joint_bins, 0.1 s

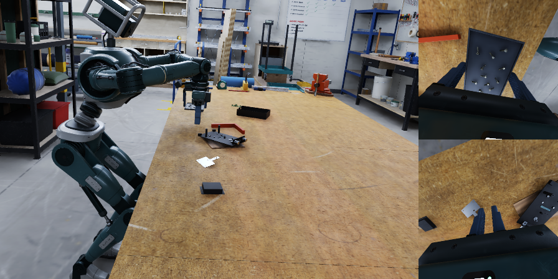R joints 103 57 -93 106 -81 96 -131, 441 -269 143, 0 -1 -100, 0 100 -1, 16. L joints 98 53 -92 117 -84 91 -25, 400 201 101, 0 0 -100, -100 0 0, 96. Torso joints 259. Base. Camera 511 -1686 511, -1 95 -30, 100 3 6

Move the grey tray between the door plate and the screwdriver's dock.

128 128 128 128 128 128 129 38 128 129 128 128 128 128 128 199 128 128 130 132
